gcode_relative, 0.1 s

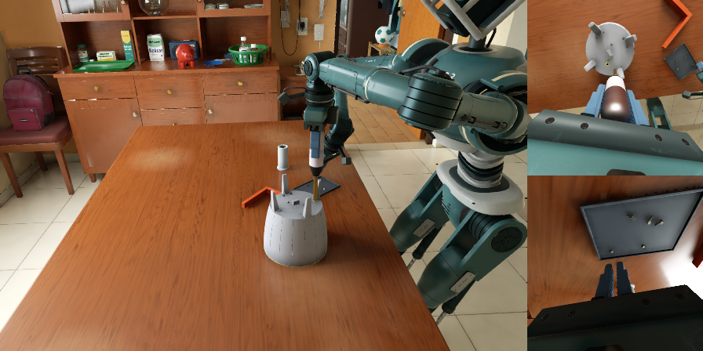R 371 -247 44, 28 -30 -91, 73 68 0, 8. L 440 115 298, -1 0 -100, -38 -93 1, 36. Base. Camera 595 1004 716, -2 -88 -48, -100 3 -3

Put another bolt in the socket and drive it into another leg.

T1 G91 G1 X0.0 Y0.0 Z0.0 A0.0 B0.0 C0.0 S8.8
T2 G91 G1 X0.1 Y0.1 Z-1.8 A0.0 B0.0 C0.0 S0.4
